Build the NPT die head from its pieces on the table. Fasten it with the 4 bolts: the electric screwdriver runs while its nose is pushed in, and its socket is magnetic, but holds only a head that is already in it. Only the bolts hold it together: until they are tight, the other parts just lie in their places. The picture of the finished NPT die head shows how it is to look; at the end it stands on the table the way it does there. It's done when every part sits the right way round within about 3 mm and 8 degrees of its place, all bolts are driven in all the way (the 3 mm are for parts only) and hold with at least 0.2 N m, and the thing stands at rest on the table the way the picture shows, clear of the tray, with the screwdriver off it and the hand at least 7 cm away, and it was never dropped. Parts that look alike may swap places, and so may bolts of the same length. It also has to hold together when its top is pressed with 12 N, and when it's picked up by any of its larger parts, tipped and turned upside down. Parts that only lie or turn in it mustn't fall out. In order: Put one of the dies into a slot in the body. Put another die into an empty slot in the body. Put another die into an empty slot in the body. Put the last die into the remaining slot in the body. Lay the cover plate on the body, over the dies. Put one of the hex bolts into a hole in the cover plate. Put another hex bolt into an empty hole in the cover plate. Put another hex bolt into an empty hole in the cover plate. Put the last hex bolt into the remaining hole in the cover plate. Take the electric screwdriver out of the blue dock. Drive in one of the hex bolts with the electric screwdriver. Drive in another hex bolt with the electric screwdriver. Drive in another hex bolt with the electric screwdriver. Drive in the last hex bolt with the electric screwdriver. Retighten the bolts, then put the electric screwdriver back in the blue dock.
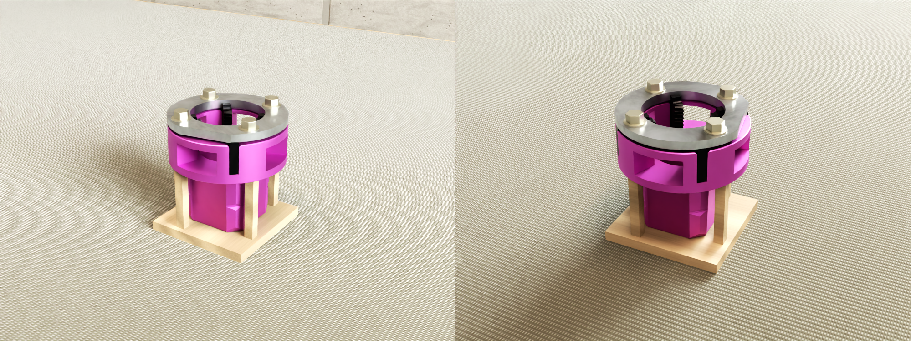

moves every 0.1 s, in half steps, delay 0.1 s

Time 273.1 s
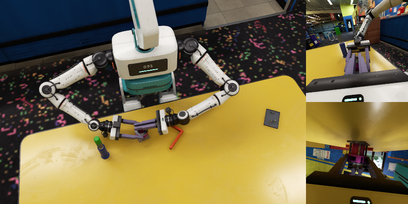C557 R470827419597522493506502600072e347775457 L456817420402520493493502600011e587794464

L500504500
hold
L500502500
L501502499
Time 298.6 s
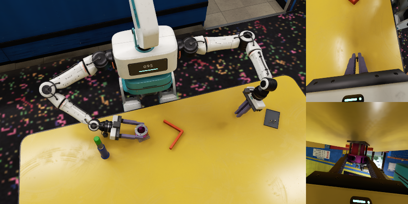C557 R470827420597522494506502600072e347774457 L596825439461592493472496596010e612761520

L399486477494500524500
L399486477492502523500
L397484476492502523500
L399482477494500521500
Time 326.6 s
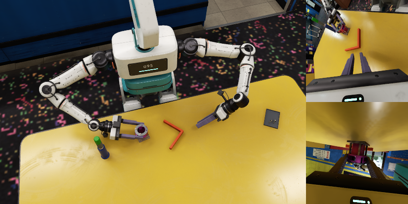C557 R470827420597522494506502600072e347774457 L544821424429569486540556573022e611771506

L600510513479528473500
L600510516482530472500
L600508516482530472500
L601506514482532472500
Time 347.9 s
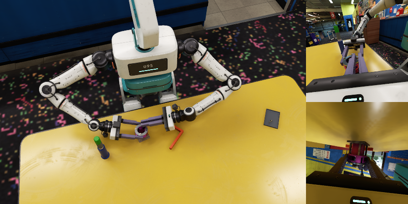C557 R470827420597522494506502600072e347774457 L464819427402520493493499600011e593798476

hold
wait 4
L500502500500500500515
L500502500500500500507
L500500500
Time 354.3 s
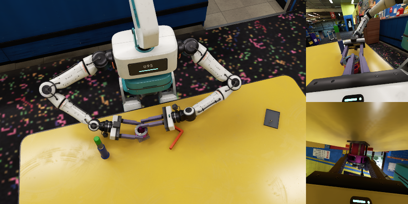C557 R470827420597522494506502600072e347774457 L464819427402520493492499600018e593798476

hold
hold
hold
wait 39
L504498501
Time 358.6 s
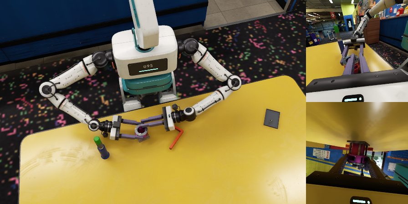C557 R470827420597522494506502600072e347774457 L464819427402520493492499600018e593798476

L511494502
L523490502
L538486503499500499500e523478519
L554486504494502495504
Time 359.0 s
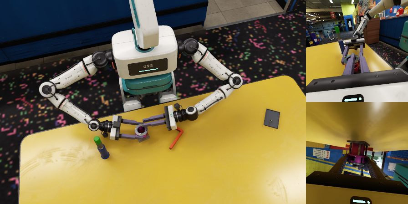C557 R470827420597522494506502600072e347774457 L468817427402520493492499600018e595797478

L568490506487504491500
L580492508478506485500
L589498506469510480500
L596504505465514476500
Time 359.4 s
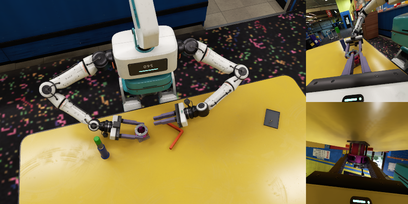C557 R470827420597522494506502600072e347774457 L485815428404529492496513599022e602790486

L599512507464516475500
L601514506462518473500
L603510503462520473500
L605508501462522473500
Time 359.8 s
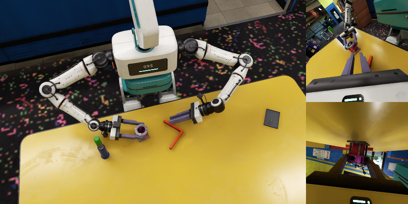C557 R470827420597522494506502600072e347774457 L507818430411545493513540591022e608781497

L604512506463522472500
L602512507465524473500
L604510509465528473500
L606510508468528473500
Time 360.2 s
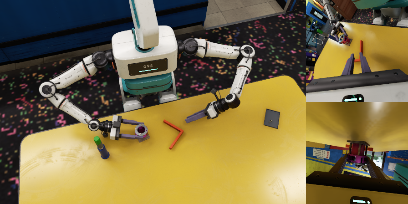C557 R470827420597522494506502600072e347774457 L530820431420560493538558572022e611773506

L605510507469528472500
L604510506471532473500
L605510504472534474500
L606510503473534473500
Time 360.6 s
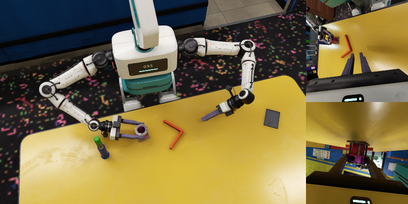C557 R470827420597522494506502600072e347774457 L554822433432574494564562545022e612769511

L611512504473534473500
L609512506476536473500
L606510508479538473500
L605508510479538473500
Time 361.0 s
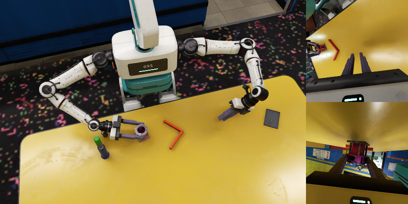C557 R470827420597522494506502600072e347774457 L578825435447585495584553513022e612767512

L605508507481538474500e500492497
L606506506483540474500
L605506507485542472500
L604506509486542474500
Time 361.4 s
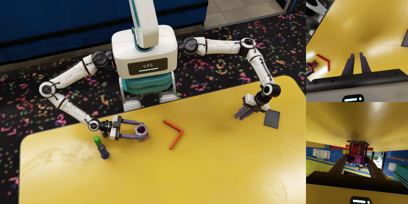C557 R470827420597522494506502600072e347774457 L602826437463593496591536480022e612766511

L604508509489542474500
L604508506491542475500
L603506503492544473500
L602506502495544473500
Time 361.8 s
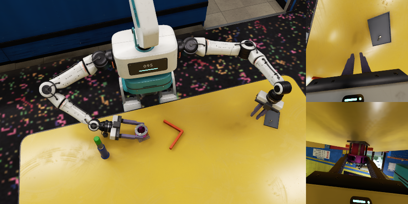C557 R470827420597522494506502600072e347774457 L626827439479598497584517448022e612767508

L600508500496542475500e498500473
Re499504501 L592514501496538478500
L576522500498530482500e498504482
L551528501499520486500
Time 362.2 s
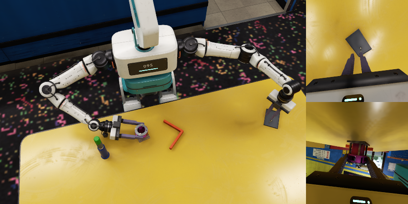C557 R470827420597522494506502600072e347774457 L647830439494600498566502425022e611768503

L525530499500512492500
L510534501500506494500
L504526498
L503514500
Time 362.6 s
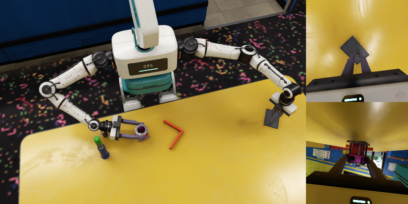C557 R470827420597522494506502600072e347774457 L653836440500600499559499419022e611769501

L501506499
hold
hold
hold
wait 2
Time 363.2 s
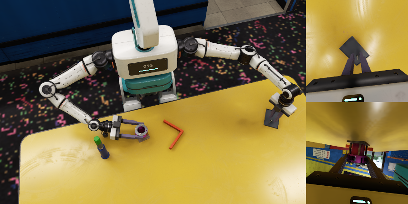C557 R470827420597522494506502600072e347774457 L653837440500600498559499420022e611770502

hold
hold
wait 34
L500500500500500500495
L500504500
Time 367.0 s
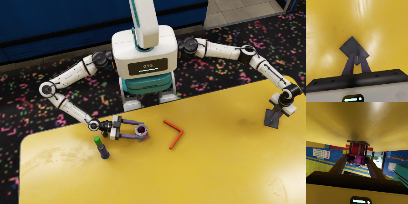C557 R470827420597522494506502600072e347774457 L653837440500600498559499420022e611770502

L500508500
L500514500
L500518500500502500500
L501518499
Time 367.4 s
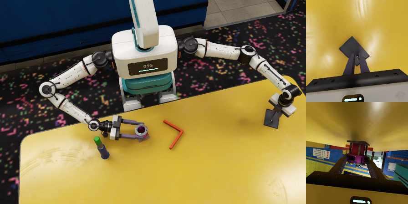C557 R470827420597522494506502600072e347774457 L653839440500600498559499420017e611770502

L501514499
L500510500
L500506500
L500504500
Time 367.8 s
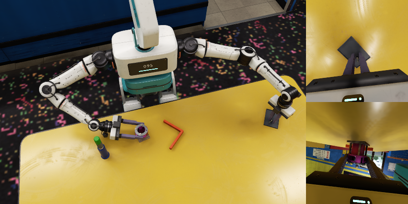C557 R470827420597522494506502600072e347774457 L653842440500600498559499419017e611771501

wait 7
L500502500500500500483
hold
hold
hold
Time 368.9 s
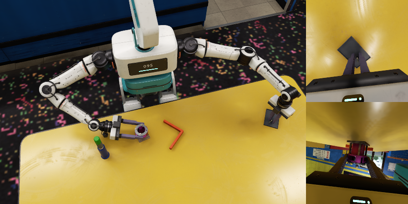C557 R470827420597522494506502600072e347774457 L653842440500600498559499419017e611771501

hold
hold
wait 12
L500498500
L500488500
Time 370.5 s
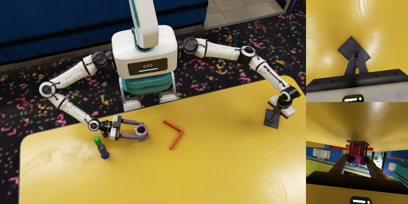C557 R470827420597522494506502600072e347774457 L653842440500600498559499419011e611771501

L497472500501498501500
L490460499500494503500
L472458495499486507500
L450464492499478513500
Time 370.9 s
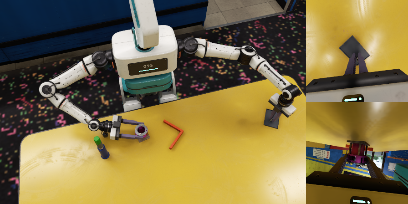C557 R470827420597522494506502600072e347774457 L652837439499600498560499420011e611770502

L429472489501468517500
L412480489499460521500
L402486491501456525500
L396486491504452528500
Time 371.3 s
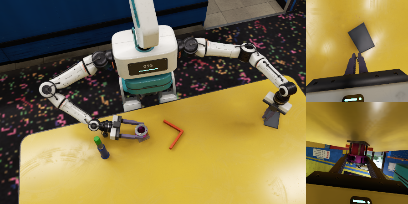C557 R470827420597522494506502600072e347774457 L636830437489599496577506437011e612768506

L392488490505452530500
L391490492507454528500
L391492489508454529500
L393490486511454529500
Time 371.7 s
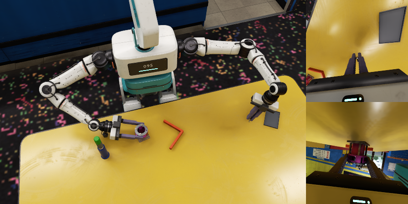C557 R470827420597522494506502600072e347774457 L612828436472596493592525469011e612766511

L396488486513456531500
L398484487515456531500
L396484489517456532500
L393484489520458532500
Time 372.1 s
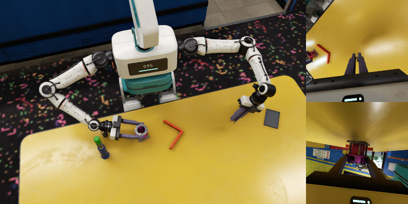C557 R470827420597522494506502600072e347774457 L589825433455589489589546504011e612765514

L391484489521460533500
L388486486522462532500
L390486486525462532500
L395482487525464532500
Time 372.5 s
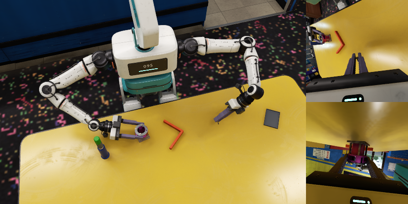C557 R470827420597522494506502600072e347774457 L564821430439578486570561538011e612766514

L396480489527466533500
L395482490528468534500e499508486
L396484489530468533500
L400484487531470534500
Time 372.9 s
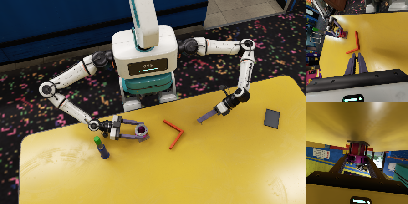C557 R470827420597522494506502600072e347774457 L540817428426565484540562567011e612768511

L400486487534472534500
L400488487534474534500e496526466
L400486487534476534500
L403482487537478534500
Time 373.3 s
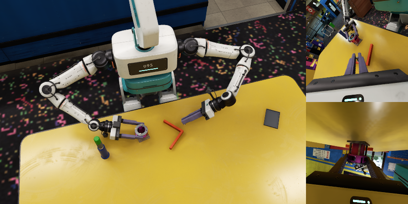C557 R470827420597522494506502600072e347774457 L518813425415550482509548587011e611773505

L401480490537482534500
L398480490537484534500
L403484490534486531500
L413494491531488526500
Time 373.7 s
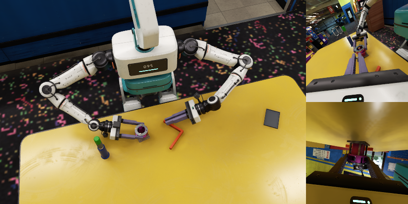C557 R470827420597522494506502600072e347774457 L495809423407532481487520597011e607782494

L423502489522490518500
L433510484512494511500
L446516485506498505500
L460520487503498503500e479512467
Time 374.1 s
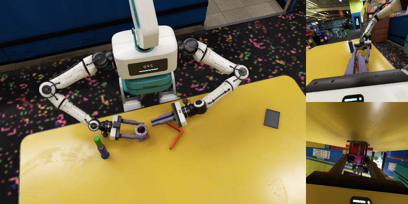C557 R470827420597522494506502600072e347774457 L478809420405522480479500598011e601790483

L471520493
L481520496
L489518498
L494514497
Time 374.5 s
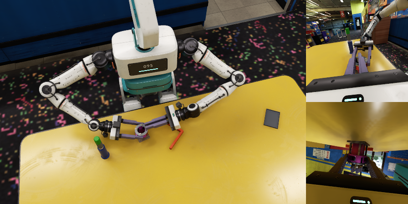C557 R470827420597522494506502600072e347774457 L470813418404520479478499598011e597793478

L500510497
L501506499
hold
hold
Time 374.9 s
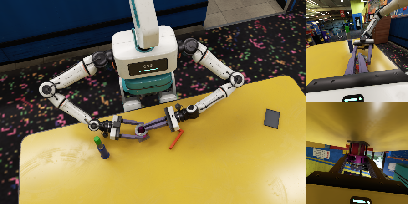C557 R470827420597522494506502600072e347774457 L470815418404521479478499598011e596794478

hold
hold
hold
hold
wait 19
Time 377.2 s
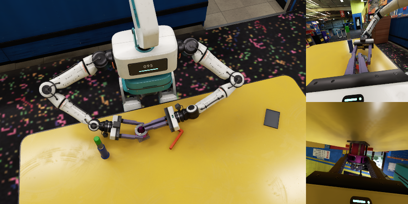C557 R470827420597522494506502600072e347774457 L470815418404521479478499598011e596794478

hold
hold
hold
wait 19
L500504500496500502500
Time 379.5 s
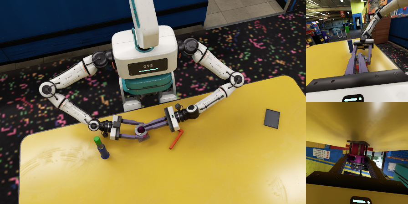C557 R470827420597522494506502600072e347774457 L470815418404521479478499598011e596794478

L501506501493500502500
L501506501
L500504500
L497502500
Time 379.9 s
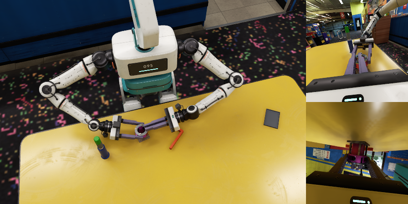C557 R470827420597522494506502600072e347774457 L470816418404519478478502598011e596796479

L499502501
L500504500
hold
L500504500
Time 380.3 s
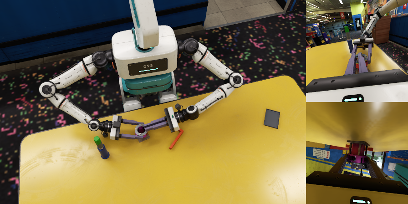C557 R470827420597522494506502600072e347774457 L470817418404519478478502598011e595797479

L501504501
L500504500
L500506500
L500510500
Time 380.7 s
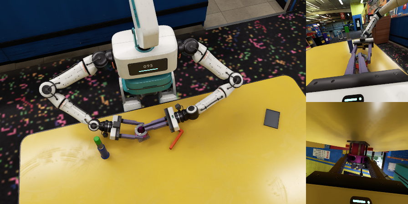C557 R470827420597522494506502600072e347774457 L470817418404519478478502598011e595797479

L500514500
L499518499
L500520497
L500500500501500499500
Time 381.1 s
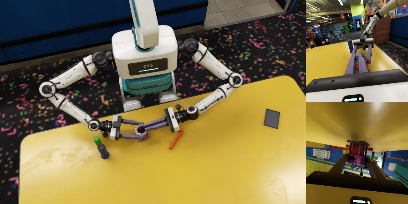C557 R470827420597522494506502600072e347774457 L470817418404517478478502598011e595798480

hold
hold
hold
hold
hold
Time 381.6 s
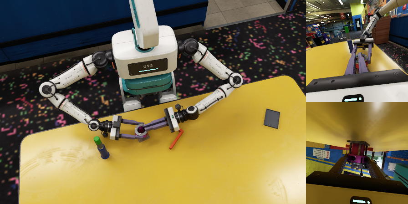C557 R470827420597522494506502600072e347774457 L470817418404518478478502598011e595798480

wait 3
L500502500501500499500
hold
L503502500
hold
L501504499
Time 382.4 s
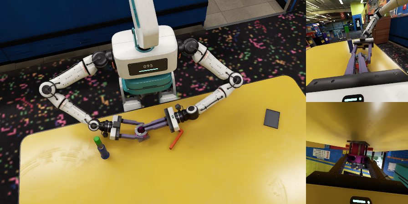C557 R470827420597522494506502600072e347774457 L470817418404519479478501598011e595797479

hold
L499506499
L499510499
L499514499
L500518500
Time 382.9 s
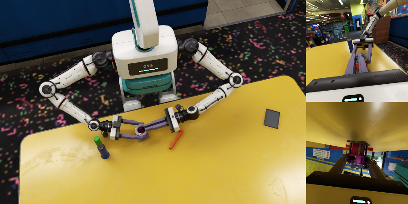C557 R470827420597522494506502600072e347774457 L470817418404518479479502598011e595798480

L500500500500500500500
L500500500
L499500501500500497500
hold
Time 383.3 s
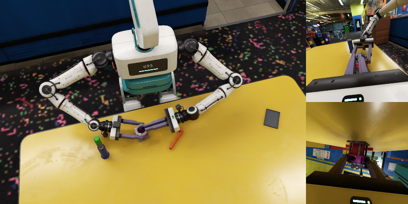C557 R470827420597522494506502600072e347774457 L470817418404518479479502598010e595798480

hold
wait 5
L499502499501500499500
hold
hold
